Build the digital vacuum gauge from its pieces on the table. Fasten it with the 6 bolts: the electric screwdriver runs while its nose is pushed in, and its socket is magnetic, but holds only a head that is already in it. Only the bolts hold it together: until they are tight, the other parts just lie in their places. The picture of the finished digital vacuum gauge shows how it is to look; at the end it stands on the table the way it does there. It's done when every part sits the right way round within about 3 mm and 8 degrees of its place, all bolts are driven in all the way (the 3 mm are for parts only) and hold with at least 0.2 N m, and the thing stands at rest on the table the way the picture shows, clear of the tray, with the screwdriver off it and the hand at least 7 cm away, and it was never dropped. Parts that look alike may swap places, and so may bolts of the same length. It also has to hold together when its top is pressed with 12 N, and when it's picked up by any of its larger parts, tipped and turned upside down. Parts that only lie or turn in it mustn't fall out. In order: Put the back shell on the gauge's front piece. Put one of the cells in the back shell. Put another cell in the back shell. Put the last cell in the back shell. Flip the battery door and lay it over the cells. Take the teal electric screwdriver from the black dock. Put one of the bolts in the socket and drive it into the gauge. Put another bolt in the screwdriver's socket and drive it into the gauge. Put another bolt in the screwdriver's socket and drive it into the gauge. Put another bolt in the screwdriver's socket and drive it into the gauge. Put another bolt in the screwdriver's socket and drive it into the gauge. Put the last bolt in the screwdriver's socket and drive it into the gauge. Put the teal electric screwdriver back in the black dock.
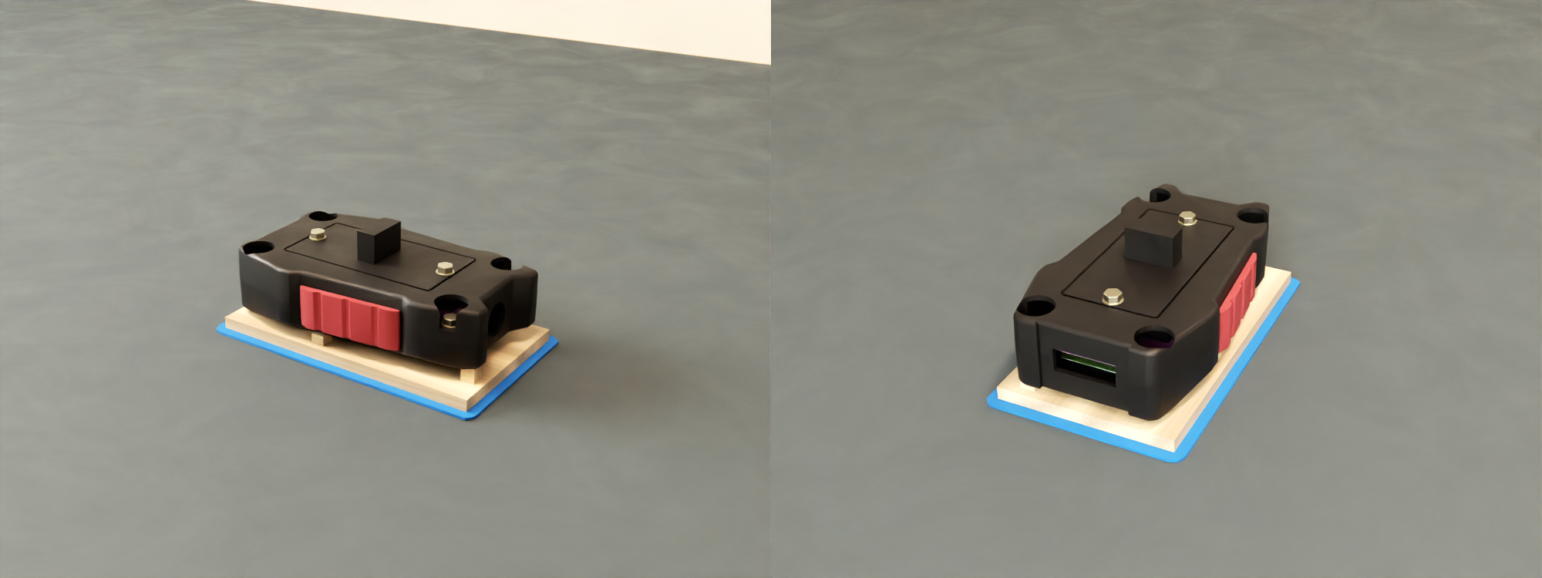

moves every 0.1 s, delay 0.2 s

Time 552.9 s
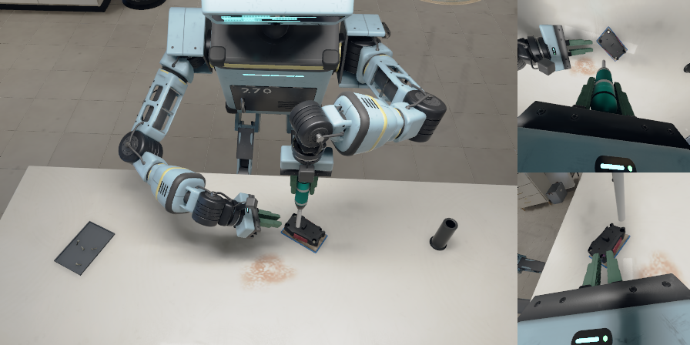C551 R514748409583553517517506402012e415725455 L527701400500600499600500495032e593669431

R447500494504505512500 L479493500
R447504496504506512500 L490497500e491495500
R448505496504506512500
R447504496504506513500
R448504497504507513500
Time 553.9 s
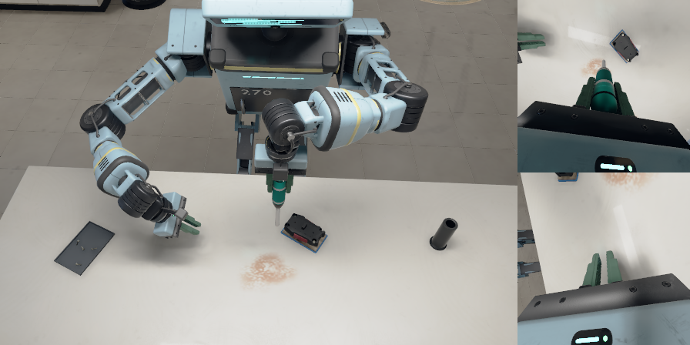C551 R457752405556582511487522403012e389711466 L513699400500600499600500495032e582661431

R446504498502508511500
R446504497501508511500
R446503496501508512500
R446503495501508512500
R447503495500508512500
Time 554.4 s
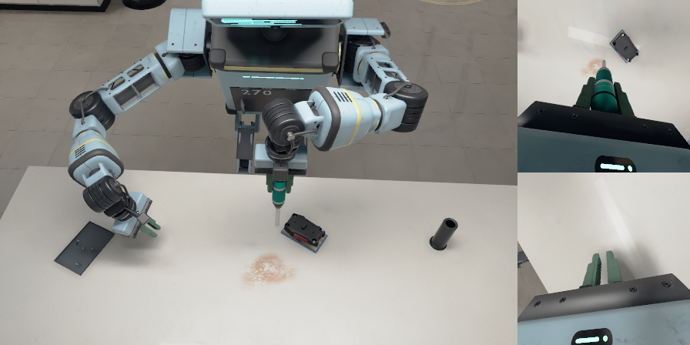C551 R425754404537593507467520408012e382705473 L513699400500600499600500495032e582661431

R447502496500509512500
R447502497500509511500
R446502496499509511500
R447503496499509511500
R452502496498508511500
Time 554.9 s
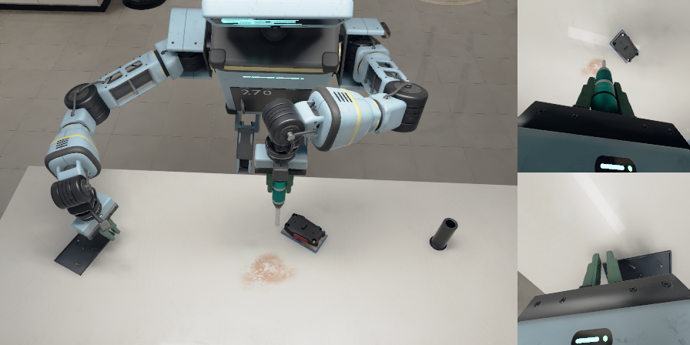C551 R396755402518598504449512415012e378701477 L513699400500600499600500495032e582661431

R458502497498507510500
R469501498499505507500
R480501498499503504500
R490501499499502503500
R496500500
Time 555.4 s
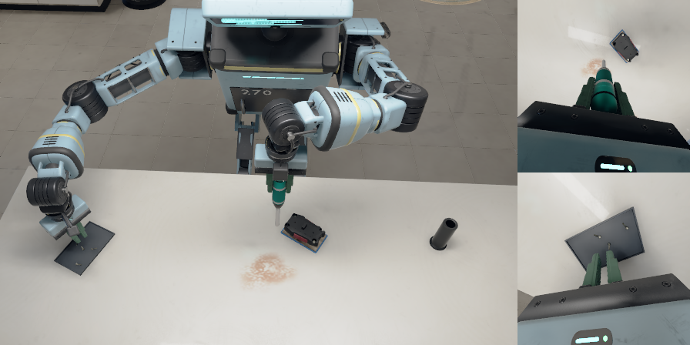C551 R375756401503600500438502422012e377699478 L513699400500600499600500495032e582661431

R500500500500500500500
hold
hold
R500500500
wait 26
R500502500
R500506499
R500511499
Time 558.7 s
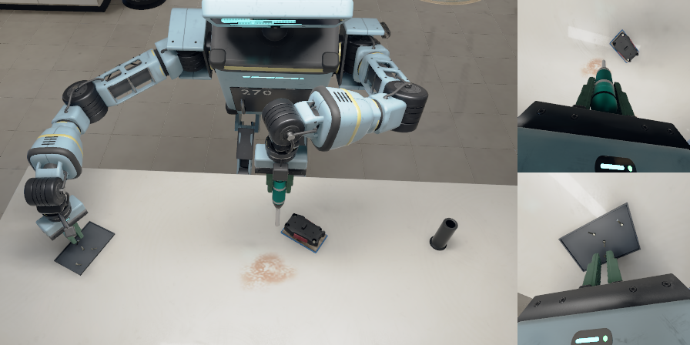C551 R373756401501600500437500423012e377699478 L513699400500600499600500495032e582661431

R500515498
R499516499500499500500
R499516500
R500514500
R500510500
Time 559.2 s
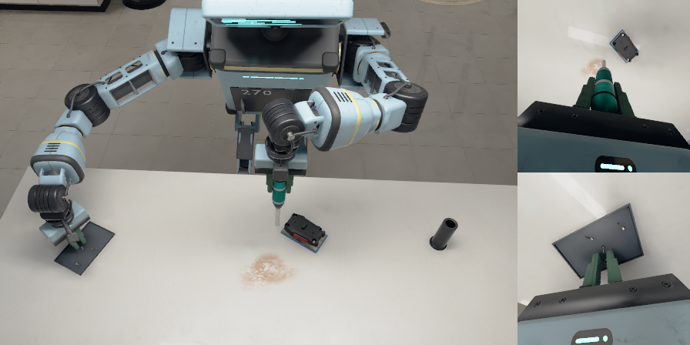C551 R373762400501600500437500422012e379701476 L513699400500600499600500495032e582661431

R500505500
hold
hold
R500500500500500500495
hold
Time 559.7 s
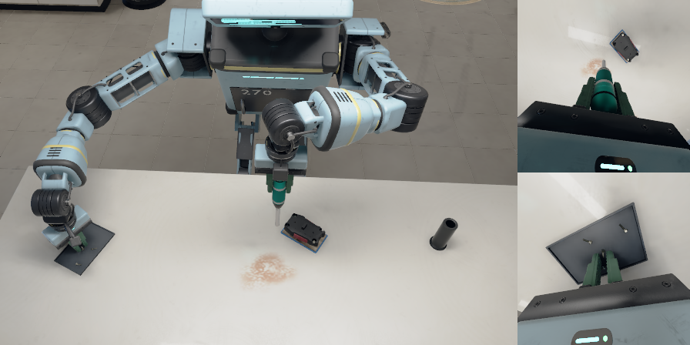C551 R372767400501600500437500422012e379703476 L513699400500600499600500495032e582661431

hold
hold
R500500500
R502500499
R503500497
